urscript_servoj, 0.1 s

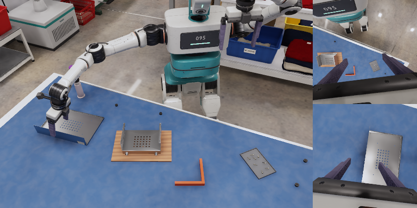R joints 86 71 -86 47 -109 89 -90, 405 -741 119, -12 -28 -95, -92 39 0, 103. L joints 136 25 -86 83 132 -115 70, 356 111 468, 0 0 -100, 0 100 0, 128. Torso joints 312. Base. Camera 1330 -286 1111, -72 3 -70, 8 100 -5
servoj([1.5008, 1.2423, -1.4987, 0.8253, -1.9055, 1.5585, -1.5771]) # right
rq_move(50) # right
servoj([2.3791, 0.4405, -1.5018, 1.4511, 2.3102, -2.0116, 1.2156]) # left
rq_move(0) # left
set_torso([0.312])
set_base([0.000, 0.000, 0.0000])

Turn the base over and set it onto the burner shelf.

servoj([1.4743, 1.2382, -1.5008, 0.8058, -1.8934, 1.5289, -1.5844]) # right
rq_move(108) # right
set_base([0.000, 0.000, -0.0005])
